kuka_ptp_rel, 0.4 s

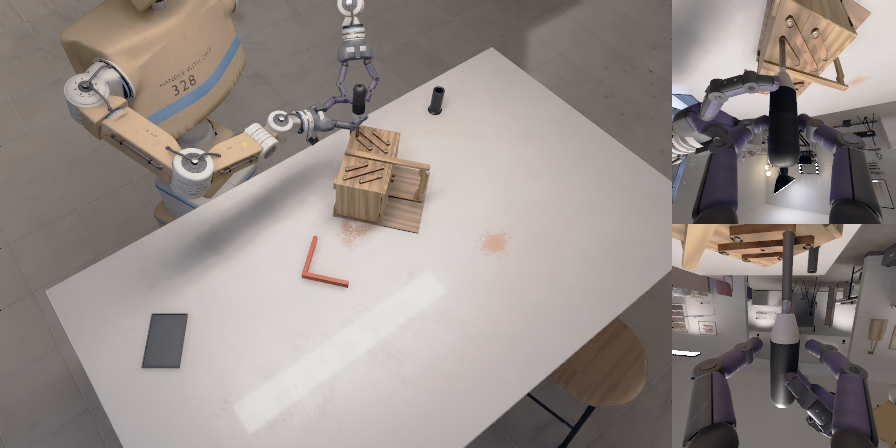R joints 75 6 -99 87 6 -23 -12, 480 180 1042, 49 85 -19, -86 50 1, 50, tips 0 -34 146, 0 33 147. L joints 105 52 -89 111 -58 4 16, 480 191 1078, 43 -50 -75, 75 66 -1, 28, tips 0 22 145, 0 -23 146. Torso joints 510. Base. Camera 996 -780 2135, -28 47 -84, 85 52 0

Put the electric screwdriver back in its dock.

R: GRIP(50.1)
L: GRIP(12.9)
